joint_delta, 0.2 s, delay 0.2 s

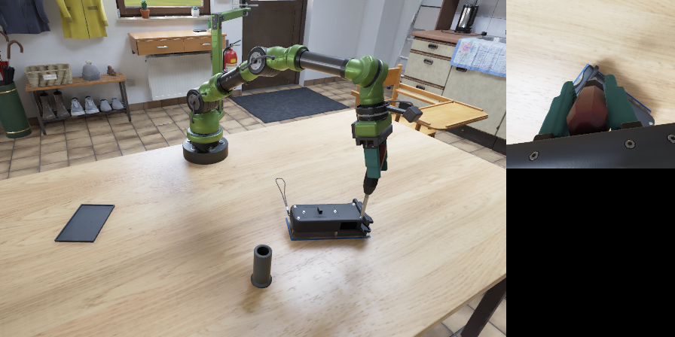R joints 22 52 -16 37 -11 88 144, 565 -291 210, 28 -12 -95, -38 -92 0, 34. Camera 453 -982 584, -22 83 -52, 96 28 3

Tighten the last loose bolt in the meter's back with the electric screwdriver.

R473447489553492502516466
